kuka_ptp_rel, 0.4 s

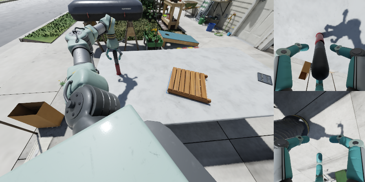R joints 120 59 -108 108 -111 114 -80, 443 -330 1032, -1 0 -100, 0 -100 0, 60, tips 0 -38 140, 33 19 140, -33 19 139. L joints 124 85 -122 54 -126 113 -134, 318 751 938, -1 0 -100, 43 -90 0, 65, tips 0 40 142, 35 -20 142, -35 -20 142. Torso joints 322. Base. Head 56 50. Camera 67 65 1352, 36 52 -77, 82 -57 0

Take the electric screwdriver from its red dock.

R: GRIP(60.2)
L: PTP_REL {A1 -2.31, A2 0.14, A3 -0.10, A4 0.15, A5 2.70, A6 -2.99, A7 1.53}
L: GRIP(64.7)
